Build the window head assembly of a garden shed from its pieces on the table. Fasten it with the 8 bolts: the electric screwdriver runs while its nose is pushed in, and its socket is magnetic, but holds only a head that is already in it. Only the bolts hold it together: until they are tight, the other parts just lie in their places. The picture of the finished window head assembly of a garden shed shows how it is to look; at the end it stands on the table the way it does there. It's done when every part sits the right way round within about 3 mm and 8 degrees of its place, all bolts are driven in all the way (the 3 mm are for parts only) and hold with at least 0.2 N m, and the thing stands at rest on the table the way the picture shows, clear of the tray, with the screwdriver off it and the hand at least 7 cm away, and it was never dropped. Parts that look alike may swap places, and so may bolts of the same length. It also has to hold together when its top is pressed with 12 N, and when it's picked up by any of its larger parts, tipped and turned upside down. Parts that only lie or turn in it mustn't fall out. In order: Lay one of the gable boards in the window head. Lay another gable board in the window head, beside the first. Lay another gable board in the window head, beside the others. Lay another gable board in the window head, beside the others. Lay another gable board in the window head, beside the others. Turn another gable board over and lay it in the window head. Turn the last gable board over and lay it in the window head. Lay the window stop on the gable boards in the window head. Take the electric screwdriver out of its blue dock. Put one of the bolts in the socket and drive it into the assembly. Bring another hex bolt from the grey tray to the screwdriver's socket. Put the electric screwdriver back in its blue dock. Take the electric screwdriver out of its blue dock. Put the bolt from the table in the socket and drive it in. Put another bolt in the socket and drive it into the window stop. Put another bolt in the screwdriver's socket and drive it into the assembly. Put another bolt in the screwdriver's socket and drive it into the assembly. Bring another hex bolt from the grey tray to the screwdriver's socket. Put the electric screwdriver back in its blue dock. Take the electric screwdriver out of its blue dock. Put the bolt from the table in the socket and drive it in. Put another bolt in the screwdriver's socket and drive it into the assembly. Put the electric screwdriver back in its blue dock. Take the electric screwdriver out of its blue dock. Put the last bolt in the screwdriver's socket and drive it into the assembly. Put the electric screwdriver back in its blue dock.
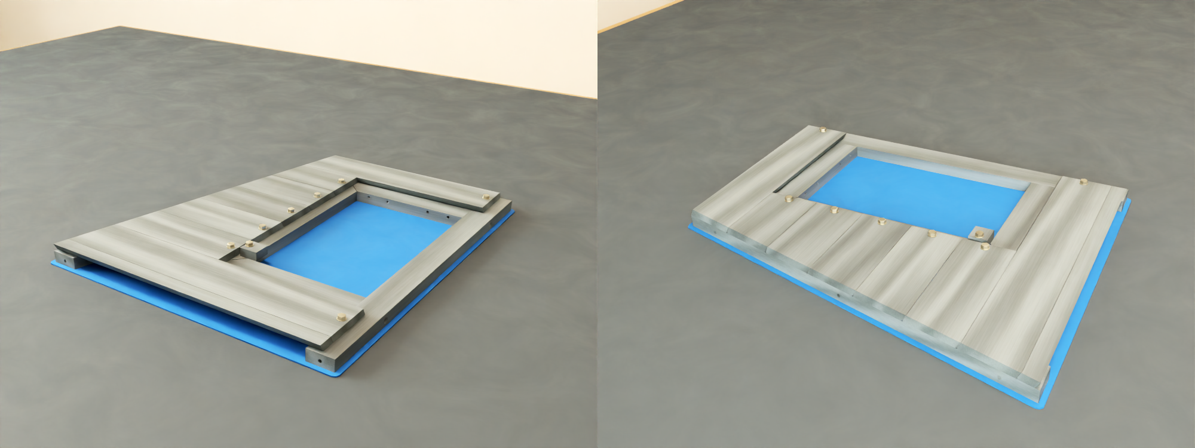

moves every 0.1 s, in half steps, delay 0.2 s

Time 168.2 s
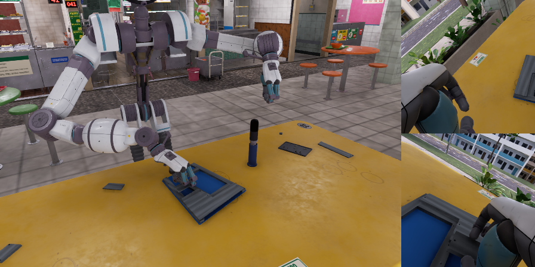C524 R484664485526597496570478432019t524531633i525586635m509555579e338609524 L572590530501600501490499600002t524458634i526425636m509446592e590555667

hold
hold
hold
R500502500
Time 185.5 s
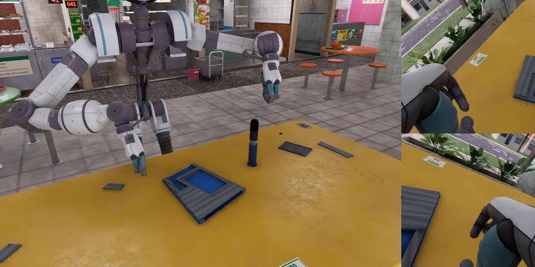C524 R436645488516599501523497403027t524526633i525591635m509555593e306600540 L571590530501600500490500600002t524458634i526425636m509446592e590555667

R409522534502532501500e439462540
R415528531502532501500
R430536527502530501500
R448544522501526503500
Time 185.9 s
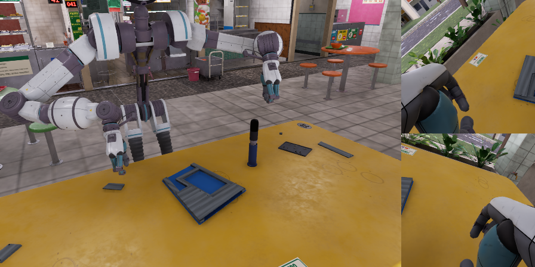C524 R416649496517599498500498400027t524526633i525591635m509555593e292592549 L571590530501600500490500600002t524458634i526425636m509446592e590555667

R470542512499516502500
R488536506
R497526501
R500514500
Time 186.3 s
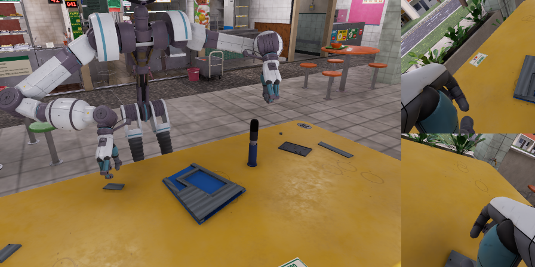C524 R406658499516599495485498401027t524526633i525591635m509555593e289593555 L571590530501600501490500600002t524458634i526425636m509446592e590555667

R500506500
hold
hold
hold
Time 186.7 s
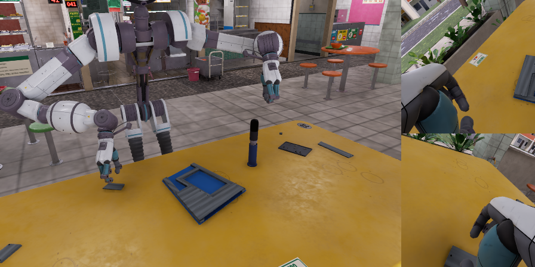C524 R406660499516599495485498401027t524526633i525591635m509555593e289594555 L571590530501600501490499600002t524458634i526425636m509446592e590555667

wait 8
R500502500
R500510500
R500520500
R500534500e504508502
R500542500
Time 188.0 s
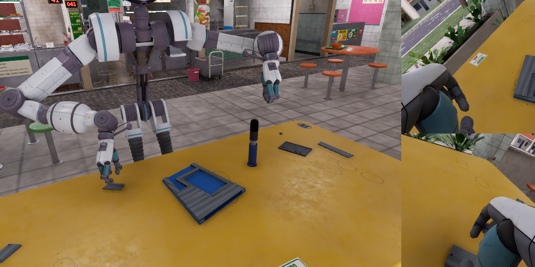C524 R406662499516599495485498401027t524526633i525591635m509555593e290595556 L571590530501600501490499600002t524458634i526425636m509446592e590555667

R500540500500498500500
R498532499
R500520500
R500510500
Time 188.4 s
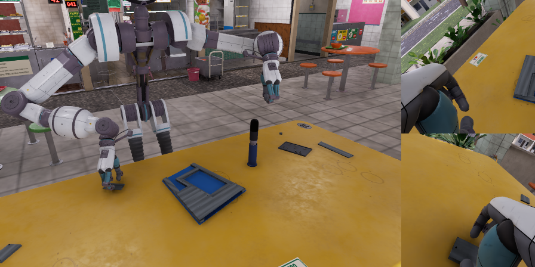C524 R406671499516599496486498401027t524526633i525591635m509555593e291597557 L571590530501600501490499600002t524458634i526425636m509446592e590555667

R500504500
hold
hold
hold
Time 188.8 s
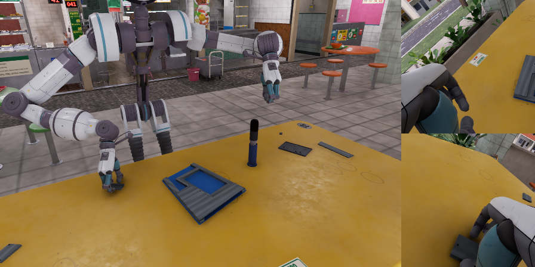C524 R406672499516599496486498401027t524526633i525591635m509555593e291598557 L571590530501600501490499600002t524458634i526425636m509446592e590555667

hold
R501502503
R503508504
R501512503
R499512502
R500512500
R500510500t500499501
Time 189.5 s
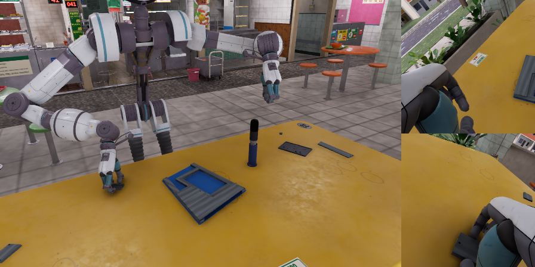C524 R407673500516599496486498401027t524526632i525591635m509555593e291598558 L571590530501600501490499600002t524458634i526425636m509446592e590555667

R500508500
R500506500t500498502
Ri499500500
hold
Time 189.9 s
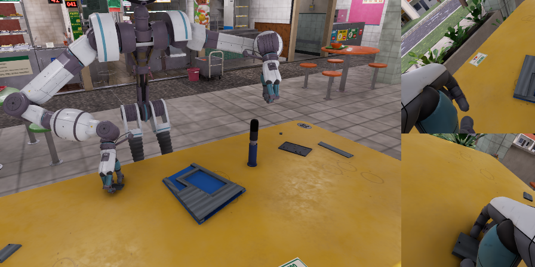C524 R407673500516599496486498401027t524526632i525591635m509555593e292599558 L571591530501600501490499600002t524458634i526425636m509446592e590555667

Rt500502501i500497500
R500506500t500501501i500498500
Rt501504500i501496499m500500497
Rt501507499i501494498m500499496
R498504499t501507499i501494498
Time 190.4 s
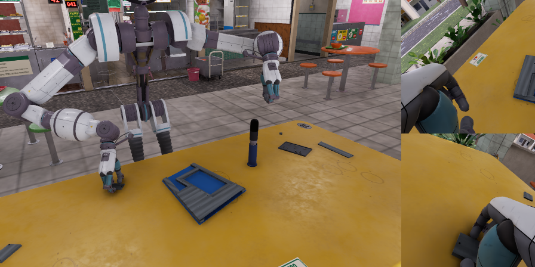C524 R407673500516599496486498401025t524527633i525589635m509555592e292598558 L571590530501600501490499600002t524458634i526425636m509446592e590555667

R499504497t501507499m500500496
R499506497i501495500m500500496
Rt501507499m500500496
Rm500500496
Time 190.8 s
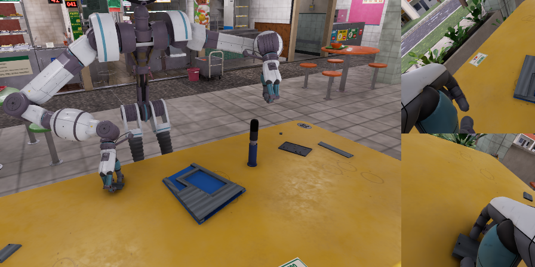C524 R407673500516599496486498401021t524528633i525586634m509554587e291598558 L571590530501600501490500600002t524458634i526425636m509446592e590555667

Ri500495499m500500496
Rt500507498m500500496
Rm500500497
Rm500501497
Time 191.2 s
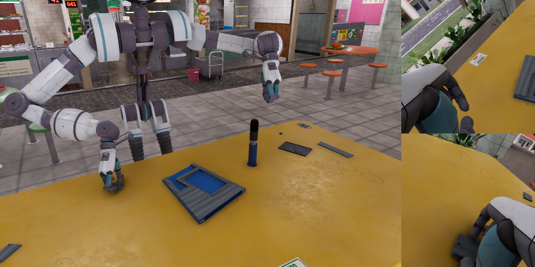C524 R407673500516599496486498401021t524529633i525586634m509554582e291598558 L571590530501600501490500600002t524458634i526425636m509446592e590555667

hold
Rm500501499
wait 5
R499506497
R499502497
R499492497
R501474498
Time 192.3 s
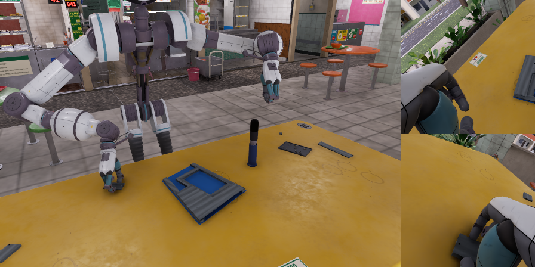C524 R407673500516599496486498401021t524529633i525586634m509555579e291598558 L571590530501600501490499600002t524458634i526425636m509446592e590555667

R507456499500496500500
R528446498498486499500
R550446497495474497500
R567456494493468497500e519502469
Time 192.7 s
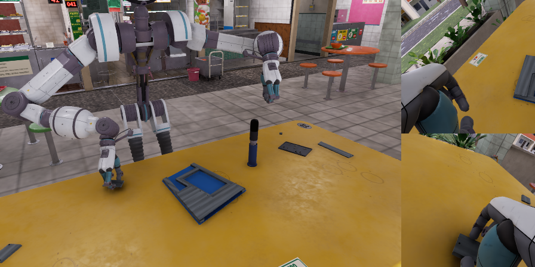C524 R409665500516599496490497401020t524530633i525586635m509555579e291596556 L571590530501600501490499600002t524458634i526425636m509446592e590555667

R579468491493466497500
R588478491495466497500
R593482491495468497500e552530469
R597488495493470497500
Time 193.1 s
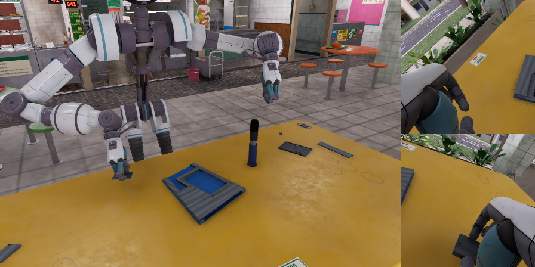C524 R423657498518598495512492401020t524530633i525586635m509555579e297600549 L571590530501600501490499600002t524458634i526425636m509446592e590555667

R600490494493470497500
R600498494495470497500e563532465
R599500491493470497500
R599500491494470495500
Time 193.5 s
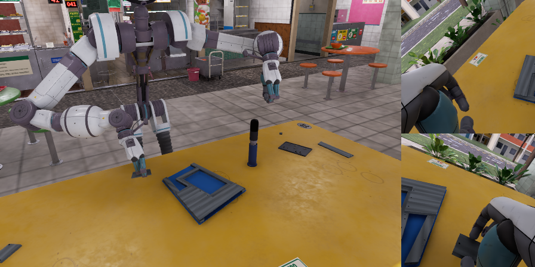C524 R447655497521598495536487408020t524530633i525586635m509555579e311607542 L571590530501600501490499600002t524458634i526425636m509446592e590555667

R596502492495468496500
R589508493493466497500e555506462
R578518495493466497500
R560532495494470495500
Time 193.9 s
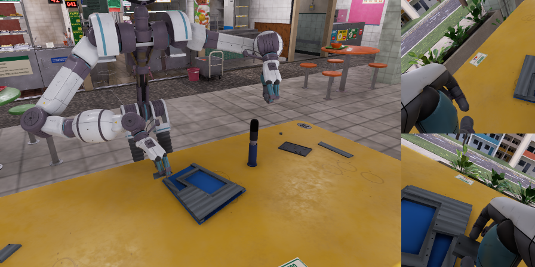C524 R466655495523597495554483418020t524530633i525586635m509555579e325611534 L571590530501600501490499600002t524458634i526425636m509446592e590555667

R542542495495476496500
R521546499497486496500
R507538499
R500528500
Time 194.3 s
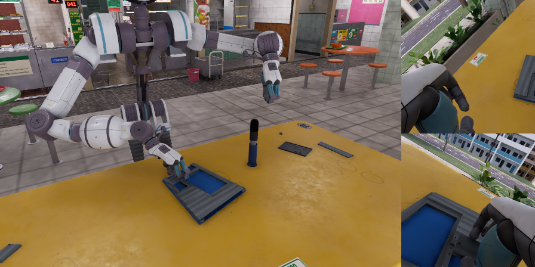C524 R478662494526597495569478431020t524530633i525586635m509555579e331612531 L572590530501600501490499600002t524458634i526425636m509446592e590555667

R500516500500500500500
hold
hold
hold
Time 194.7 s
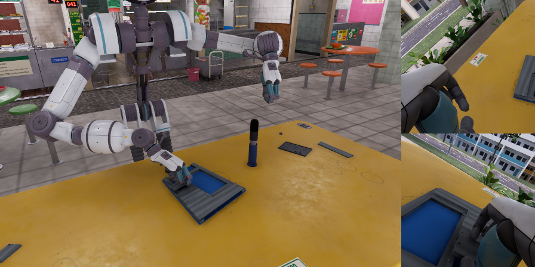C524 R478667494526596496570478432020t524530633i525586635m509555579e331613533 L571590530501600501490499600002t524458634i526425636m509446592e590555667

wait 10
Rt499505498
hold
hold
Ri501494498
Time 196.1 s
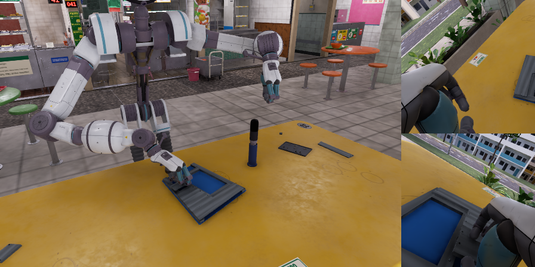C524 R478667494526596496570478432020t524530633i525587635m509555579e331613533 L571590530501600501490499600002t524458634i526425636m509446592e590555667

hold
R500502500503500499500
R503506499503502499500
R503510499503502499500
R502512501503502499500
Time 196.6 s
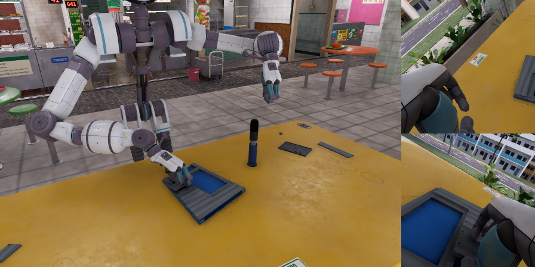C524 R478668494527596497569478431020t524530633i525587635m509555579e331614533 L571590530501600501490499600002t524458634i526425636m509446592e590555667

R500508500
R500504500
hold
hold
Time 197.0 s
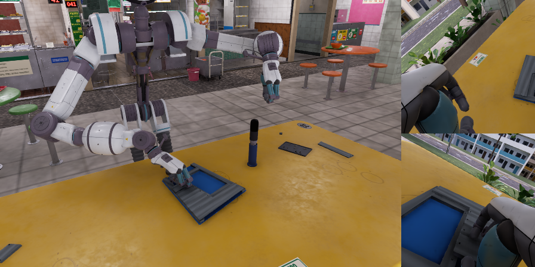C524 R479669494527596498569479430020t524530633i525587635m509555579e332614533 L571590530501600501490499600002t524458634i526425636m509446592e590555667

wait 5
R500502500500500500500t500503499i501496498
Rt500501500i500499500
Rt500499500i500501500
hold
Rt500498500i500501500
Ri500502500
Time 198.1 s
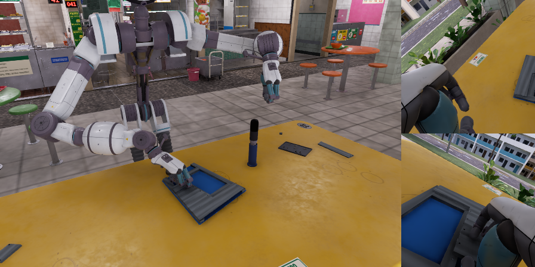C524 R479669494526596498569480430021t524530633i525588635m509555579e332614533 L571590530501600501490499600002t524458634i526425636m509446592e590555667

Rt500494501i500504500
hold
Rt499494500
hold
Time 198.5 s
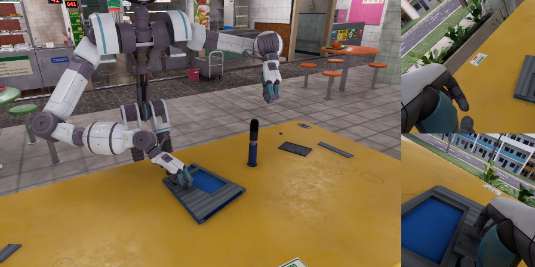C524 R479669494526596498569480430025t525528633i525590635m509555579e332614533 L572590530501600501490499600002t524458634i526425636m509446592e590555667

R498500499501500503500t499496500
R501494498506500510500e513482473
R504490497511500519500t498497500
R504488495514500522500t499500500m500499503
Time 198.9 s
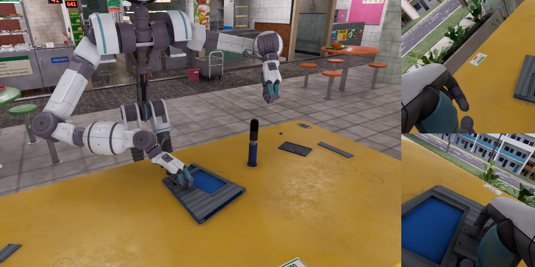C524 R479669494524597499569482430029t525524633i525592635m509555579e333613531 L571590530501600501490499600002t524458634i526425636m509446592e590555667

R505492498512500521500t500503500i500497500m500499514
R504494495507500512500t501506501i500495500
R503496495t501505500
Rt500504500
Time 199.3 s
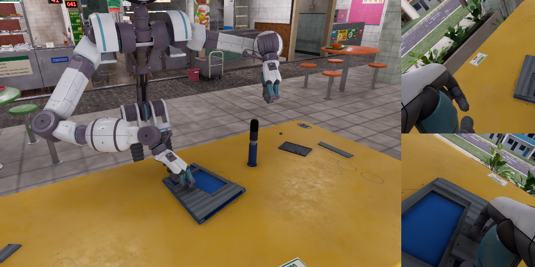C524 R479668494510599507570498429027t524524633i525590635m509554587e340610524 L572590530501600501490499600002t524458634i526425636m509446592e590555667

Rt500501499i500498499
Rt501504499i501495498m500500497
Rt501509497i502489496m500499496
Rt502516495i503484494
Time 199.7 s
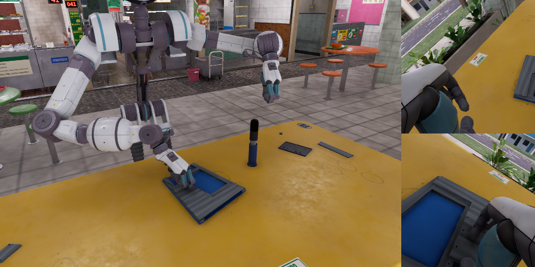C524 R479667493510599508570499429020t524529633i525585634m509554592e340609524 L571590530501600501490499600002t524458634i526425636m509446592e590555667

Rt502518494i503484493m500500496
Rt501515496i502488496m500500496
Ri501493500m500500496
Rt498486506i498509508m500500506
